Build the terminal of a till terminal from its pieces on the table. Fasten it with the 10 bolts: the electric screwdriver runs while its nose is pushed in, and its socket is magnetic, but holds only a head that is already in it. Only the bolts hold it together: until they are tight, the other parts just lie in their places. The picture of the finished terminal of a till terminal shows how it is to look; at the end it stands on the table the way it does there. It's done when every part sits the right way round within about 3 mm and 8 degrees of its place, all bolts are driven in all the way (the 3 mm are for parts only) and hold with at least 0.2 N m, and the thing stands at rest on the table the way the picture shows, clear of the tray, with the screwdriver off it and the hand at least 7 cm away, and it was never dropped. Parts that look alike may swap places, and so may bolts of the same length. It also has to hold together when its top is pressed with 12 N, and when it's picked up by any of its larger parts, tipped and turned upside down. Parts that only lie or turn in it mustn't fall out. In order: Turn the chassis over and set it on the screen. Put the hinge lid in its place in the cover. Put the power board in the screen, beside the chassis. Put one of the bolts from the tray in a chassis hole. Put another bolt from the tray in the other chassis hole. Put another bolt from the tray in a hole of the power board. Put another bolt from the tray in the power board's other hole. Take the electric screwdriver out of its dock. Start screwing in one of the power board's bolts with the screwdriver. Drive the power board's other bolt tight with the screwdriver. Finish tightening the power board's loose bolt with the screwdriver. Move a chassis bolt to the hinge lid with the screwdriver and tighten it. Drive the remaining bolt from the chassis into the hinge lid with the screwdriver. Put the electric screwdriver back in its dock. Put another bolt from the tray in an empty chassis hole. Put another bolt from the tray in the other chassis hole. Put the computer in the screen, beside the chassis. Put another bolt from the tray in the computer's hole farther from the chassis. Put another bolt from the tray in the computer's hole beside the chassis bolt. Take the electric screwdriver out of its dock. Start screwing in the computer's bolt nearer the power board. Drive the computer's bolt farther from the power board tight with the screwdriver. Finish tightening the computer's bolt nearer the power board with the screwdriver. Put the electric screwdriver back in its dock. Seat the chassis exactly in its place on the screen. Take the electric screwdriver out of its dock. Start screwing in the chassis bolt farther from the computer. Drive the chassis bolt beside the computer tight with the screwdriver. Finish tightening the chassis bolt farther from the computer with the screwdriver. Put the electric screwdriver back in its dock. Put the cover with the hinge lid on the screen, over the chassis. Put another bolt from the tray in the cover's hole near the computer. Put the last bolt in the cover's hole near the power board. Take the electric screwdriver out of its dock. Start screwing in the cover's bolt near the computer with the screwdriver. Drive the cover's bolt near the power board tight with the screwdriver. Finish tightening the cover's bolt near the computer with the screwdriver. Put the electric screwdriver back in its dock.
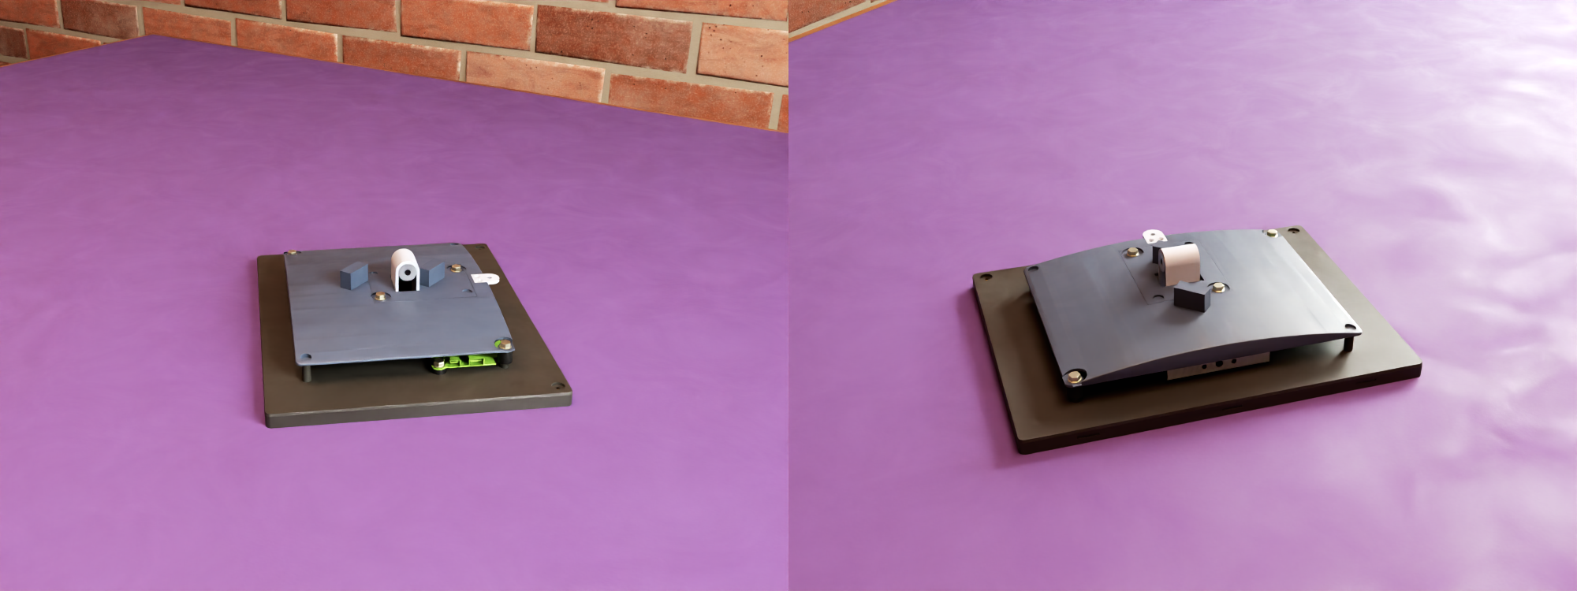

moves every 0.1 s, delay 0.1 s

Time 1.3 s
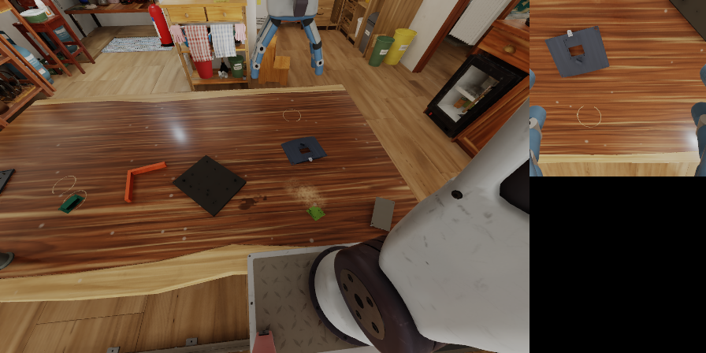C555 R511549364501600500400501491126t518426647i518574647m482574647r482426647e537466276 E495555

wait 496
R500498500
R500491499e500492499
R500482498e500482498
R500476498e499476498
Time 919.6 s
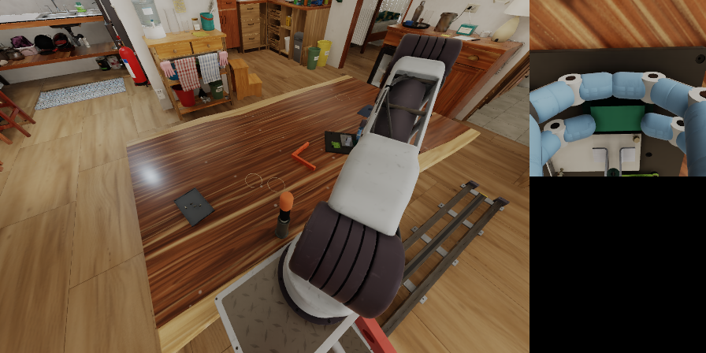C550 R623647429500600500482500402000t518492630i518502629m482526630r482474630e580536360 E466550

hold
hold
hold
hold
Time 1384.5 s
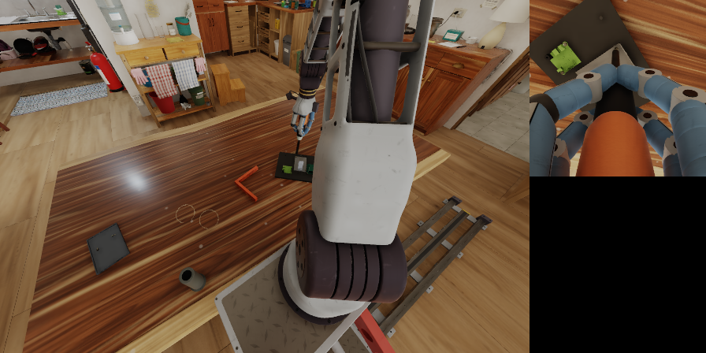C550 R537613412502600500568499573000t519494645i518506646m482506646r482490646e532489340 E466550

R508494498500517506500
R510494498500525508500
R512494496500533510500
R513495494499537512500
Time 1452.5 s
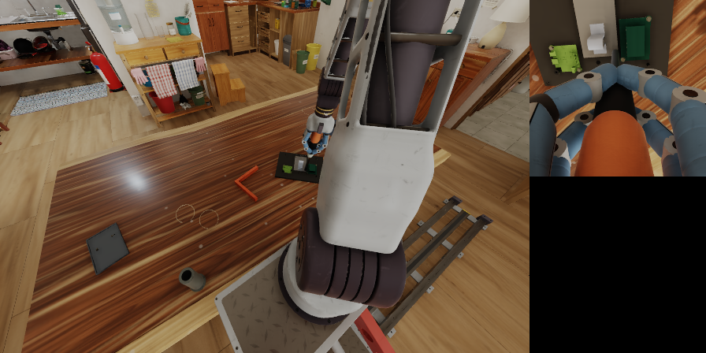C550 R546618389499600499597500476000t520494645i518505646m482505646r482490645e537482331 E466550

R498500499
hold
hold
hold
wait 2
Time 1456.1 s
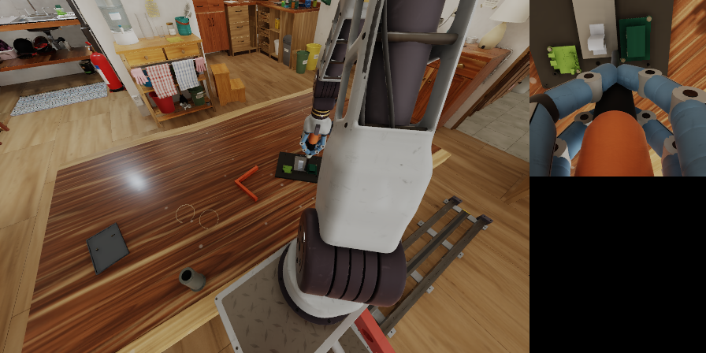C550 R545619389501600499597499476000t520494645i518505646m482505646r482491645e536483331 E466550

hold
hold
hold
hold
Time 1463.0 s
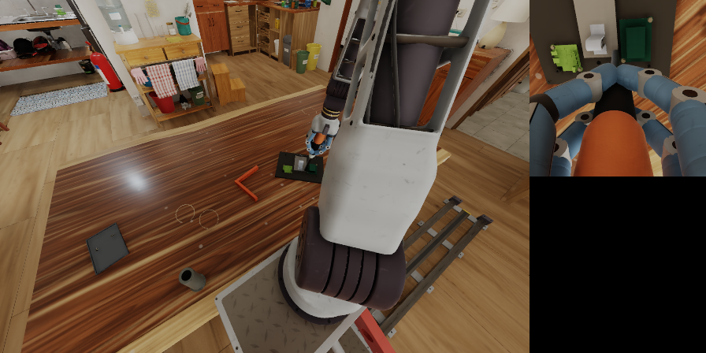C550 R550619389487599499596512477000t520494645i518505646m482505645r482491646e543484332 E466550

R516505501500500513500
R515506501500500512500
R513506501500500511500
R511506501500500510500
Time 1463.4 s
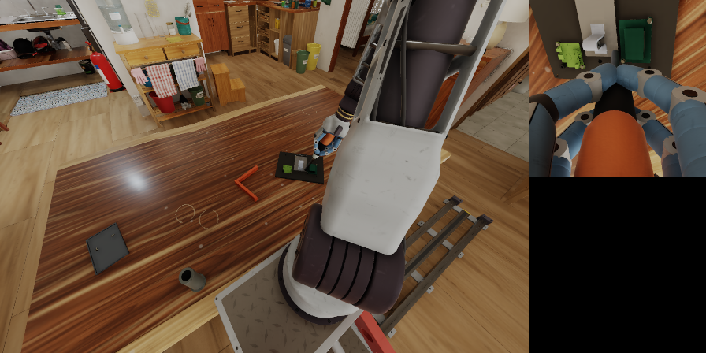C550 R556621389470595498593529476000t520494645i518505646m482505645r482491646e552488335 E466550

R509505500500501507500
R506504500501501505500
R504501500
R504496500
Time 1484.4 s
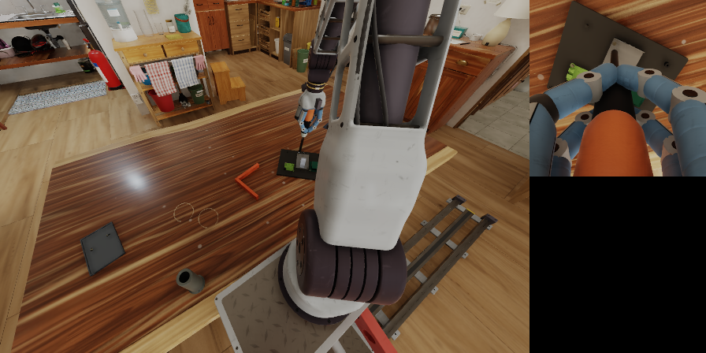C550 R540606407501600500596500527000t520494645i518505646m482504645r482491646e534484334 E466550

R498506500
R500507499
R500505499
hold
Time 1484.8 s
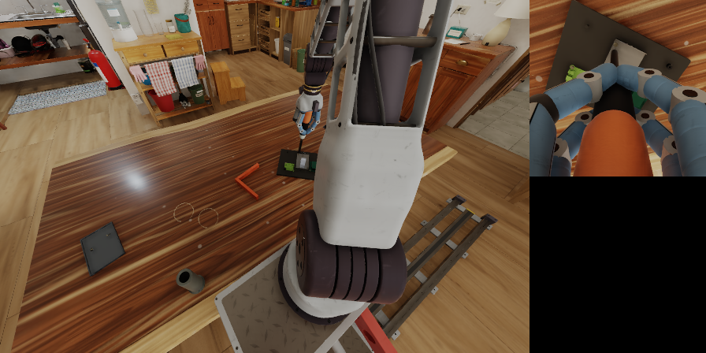C550 R540608407501600499596499528000t520494645i518505646m482504645r482491646e533485336 E466550

hold
hold
R500499500500500499500
hold
hold
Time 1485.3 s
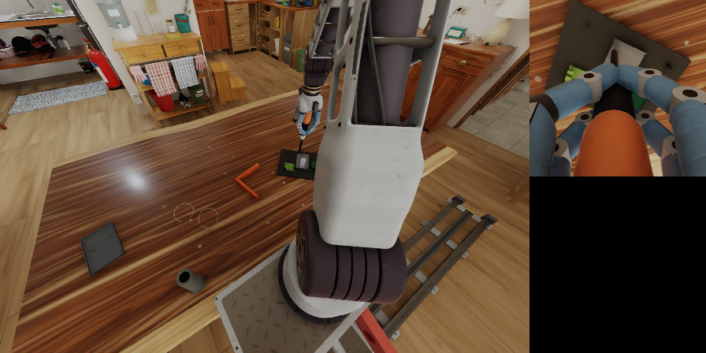C550 R539609407502600499596498528000t520494645i518505646m482504645r482491646e533485336 E466550

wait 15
R500499501
R500499504
R499500505
R498500506
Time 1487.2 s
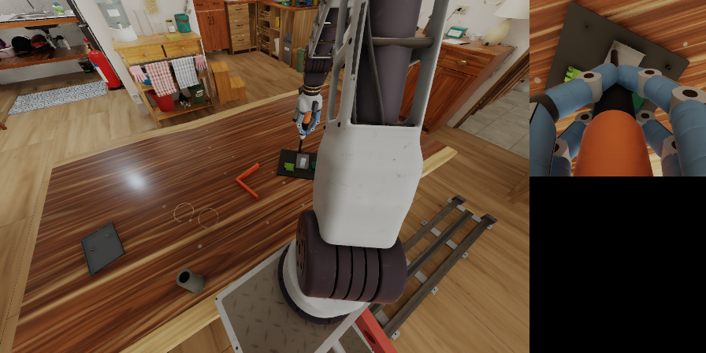C550 R539609408502600499596498528000t520494645i518505646m482504645r482491646e533486336 E466550

R499499505
hold
hold
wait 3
R499501499
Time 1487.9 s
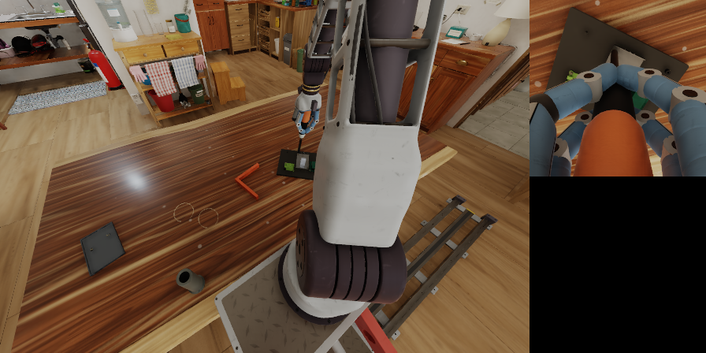C550 R539609410502600499596498528000t520494645i518505646m482504645r482491646e532486337 E466550

R499503499
R499505500
R500505500e499506500
R500504500
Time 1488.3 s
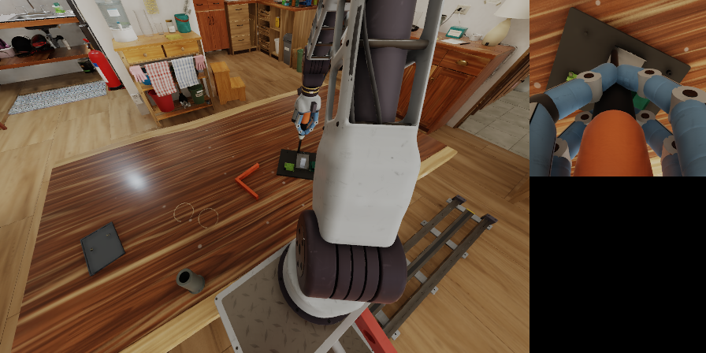C550 R539610409502600499596498528000t520494645i518505646m482504645r482491646e532487338 E466550

R500501499
R501497499
hold
hold
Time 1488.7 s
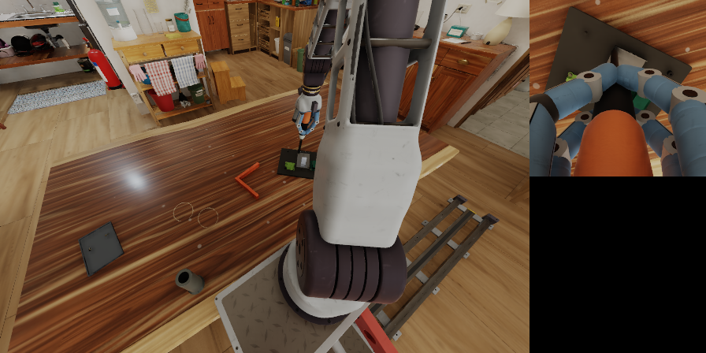C550 R539609409502600499596498528000t520494645i518505646m482504645r482491646e533486337 E466550

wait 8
R500503501
R500509501e499509501
R500512500e498513500
R500511499
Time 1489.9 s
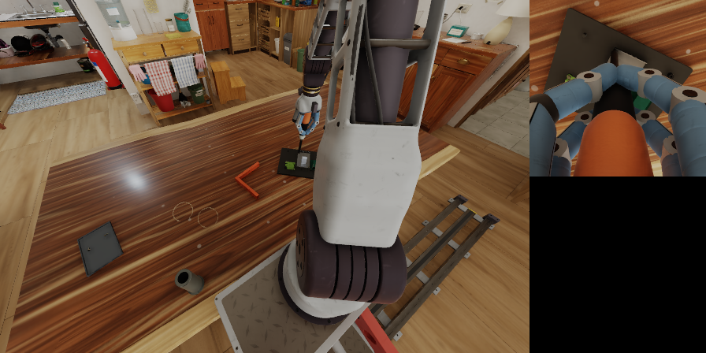C550 R540608408502600499596498528000t520494645i518505645m482504645r482491645e533486336 E466550

hold
hold
hold
hold
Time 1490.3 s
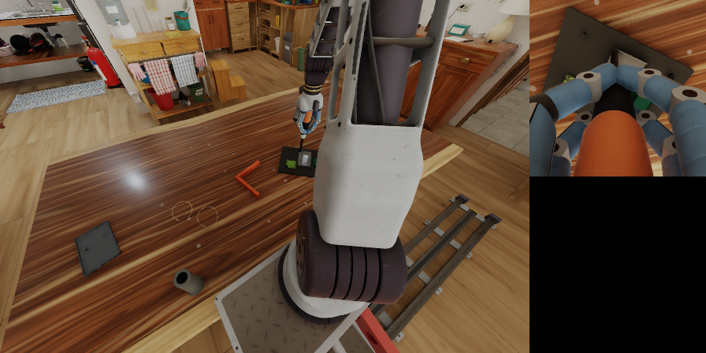C550 R540608408502600499596498528000t520494645i518505645m482504645r482491645e533485336 E466550

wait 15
R500505499
R500502499
R500498499
R500497500e501494501
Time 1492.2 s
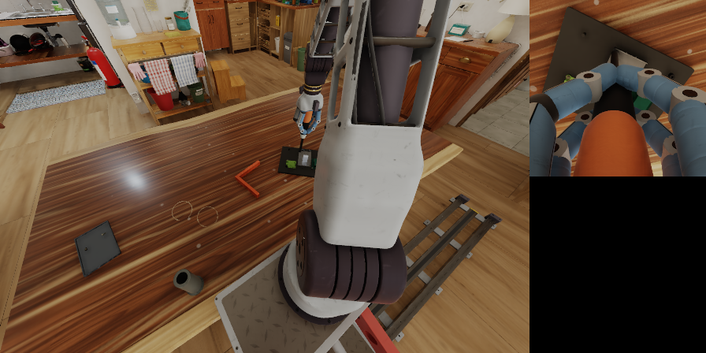C550 R540608408502600499596498528000t520494645i518505645m482504645r482491645e533485336 E466550

R500499500
hold
hold
hold
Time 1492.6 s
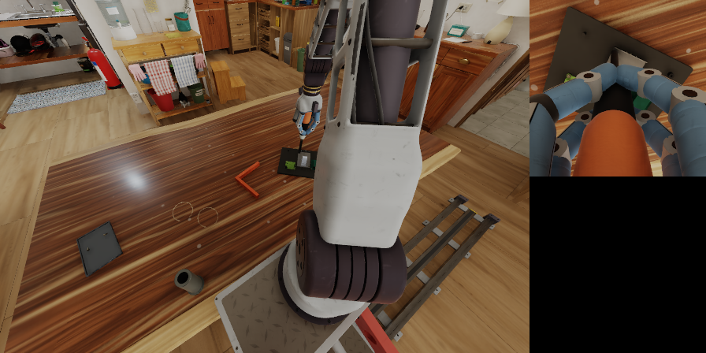C550 R540609408502600499596498528000t520494645i518505646m482504645r482491646e533486337 E466550

hold
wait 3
R501500499501500501500
R502500498502500502500
R505500496504500504500
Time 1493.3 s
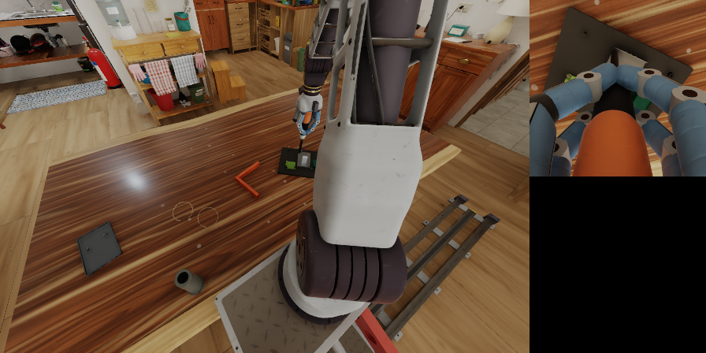C550 R540609408501600500596499528000t520494645i518505646m482504645r482491646e533486336 E466550

R507500494505500506500
R508501492506500507500
R509502491507500508500
R510503490509500509500
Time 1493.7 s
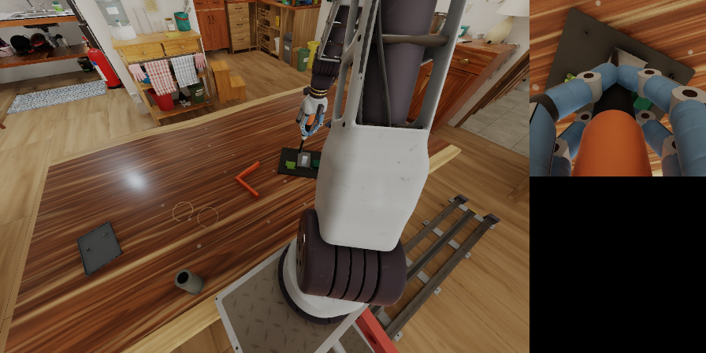C550 R542609406493599508596505528000t520494645i518505646m482504645r482491646e537483331 E466550

R512503489509500510500
R512504489509500509500
R511505490508500509500
R509505491507500508500
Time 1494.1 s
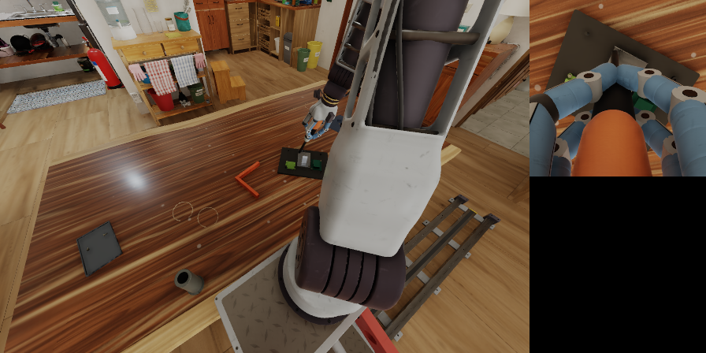C550 R547610402480596520595513530000t520494645i518505645m482504645r482491646e543481327 E466550

R508506493506500507500
R506505494505500505500
R504503496503500503500
R503499497501500502500
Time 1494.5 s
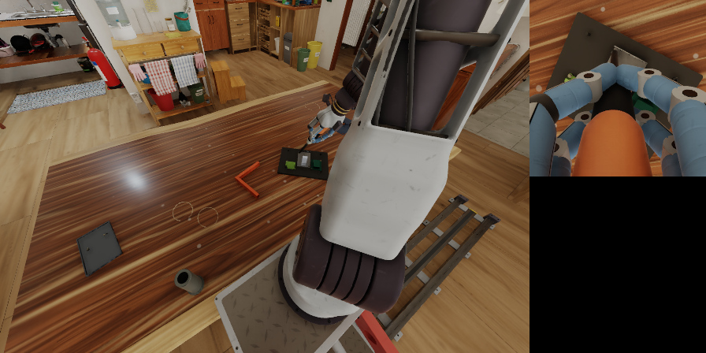C550 R550612399472592528593519531000t520494645i518505645m482504645r482491646e547481326 E466550

R503496498
R503493498
R503491498
R502493499
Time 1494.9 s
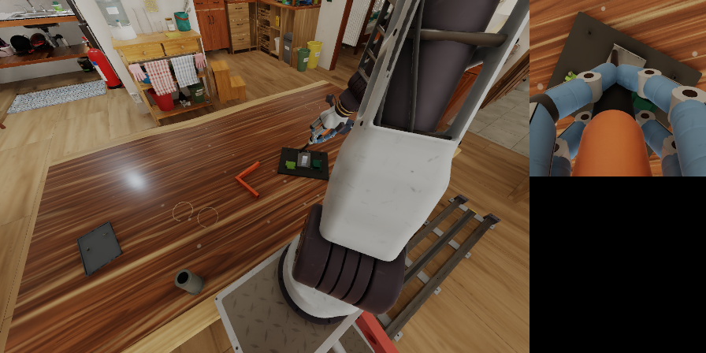C550 R551610398471591529593520531000t520494645i518505646m482504645r482491646e547480324 E466550

hold
hold
hold
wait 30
R500496500
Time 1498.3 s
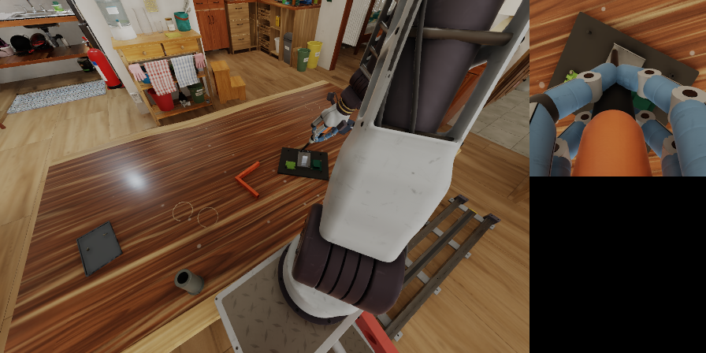C550 R551609398471591528593520531000t520494645i518505646m482504645r482491646e547480323 E466550

R500491499
R500481499
R501467499500499500500
R499456497499497500500
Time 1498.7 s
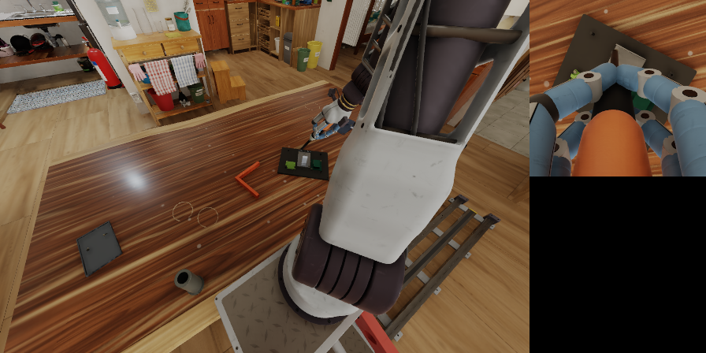C550 R551602397471591528593520531000t520494645i518505646m482504645r482491646e545477318 E466550

R496452494498495500500
R490454488498491500500
R483460481497488500500
R478470475495486500500
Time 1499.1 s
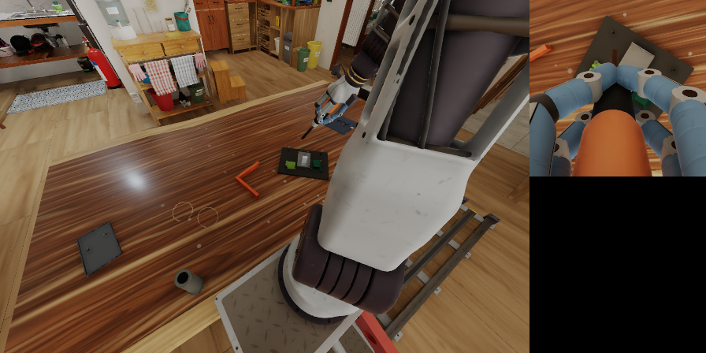C550 R548585394468592524590521539000t520494645i518505646m482504645r482491646e541473309 E466550

R474481471495485500500
R471489469495484499500
R470494468495484498500
R468497467495484498500
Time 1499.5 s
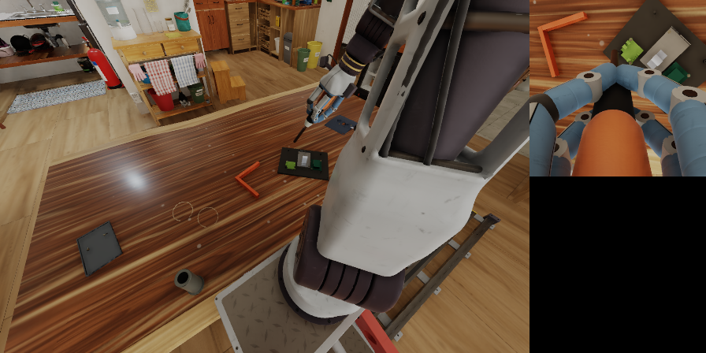C550 R537578381466594510580523556000t520494645i518505646m482504645r482491646e536469300 E466550

R465498466495484498500
R462498466496484497500
R461497466497485496500
R461496464497485495500
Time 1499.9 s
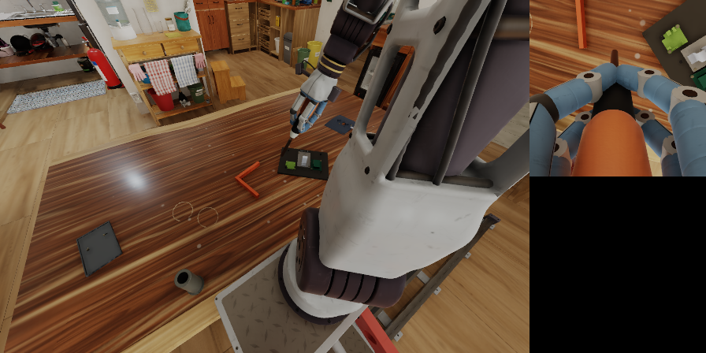C550 R521577365471596496564523573000t520494645i518505646m482504645r482491646e529467288 E466550

R462497462497485495500
R462498461498486495500
R462497461499486495500
R462497461500486496500
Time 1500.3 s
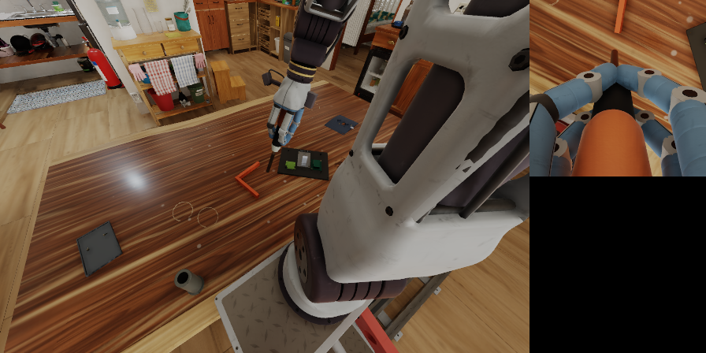C550 R505576349481597489550520585000t520494645i518505646m482504645r482491646e527466276 E466550

R461497459501486496500
R460497456501486495500
R461498454502486495500
R462500453502487496500
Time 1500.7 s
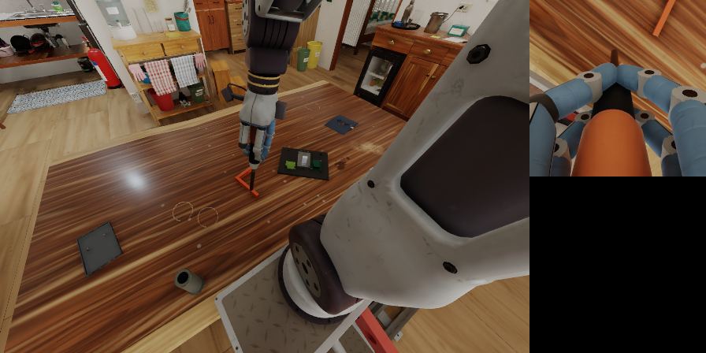C550 R491576333490599488535515593000t520494645i518505646m482503645r482491646e530466268 E466550

R461500453503488497500
R460500452503488497500
R461499451504488498500
R463498450504488498500
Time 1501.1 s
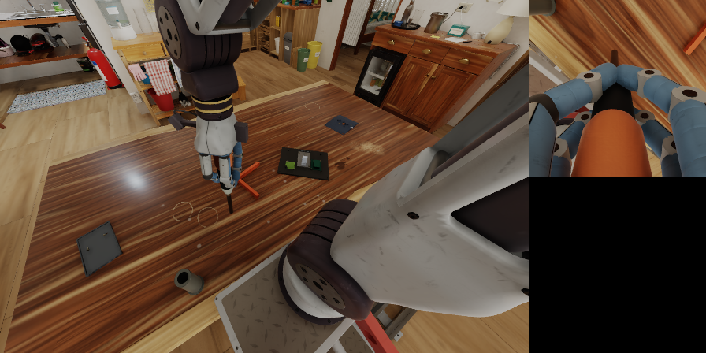C550 R473576311499600493516507598000t520494645i518505646m482503645r482491646e539467265 E466550

R464497448504488499500
R464498447504490499500
R466500447503492500500
R468503450502494500500
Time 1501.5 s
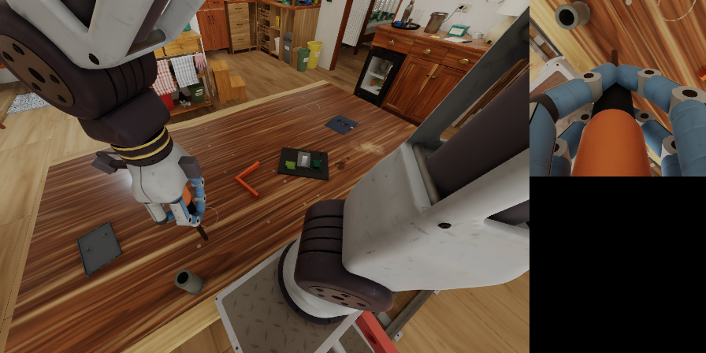C550 R460576292501600500502500600000t520494645i518505646m482503645r482491646e540467271 E466550

R471508455
R475512465499499501500
R486514479
R494511492
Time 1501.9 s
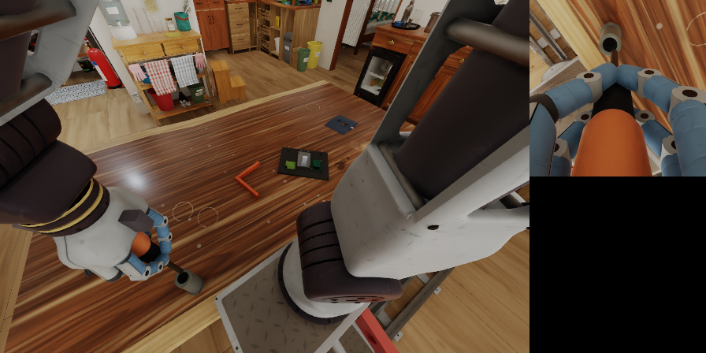C550 R449580275501600502497498600000t520494645i518505646m482503645r482491646e528466275 E466550

R498506499
hold
R500500500
hold
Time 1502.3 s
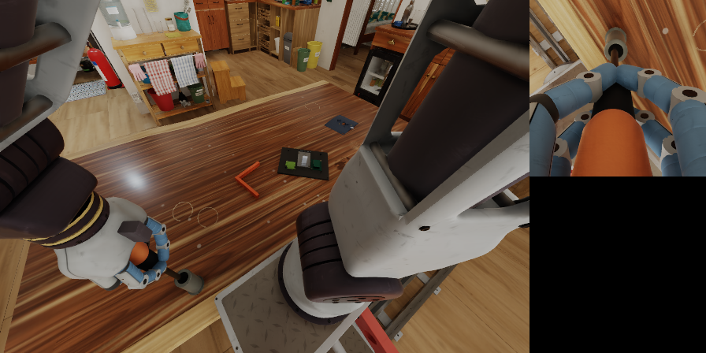C550 R449582275501600501498499600000t520494645i518505646m482503645r482491646e526466275 E466550

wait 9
R500501500
R501510501
R501522502
R501535502
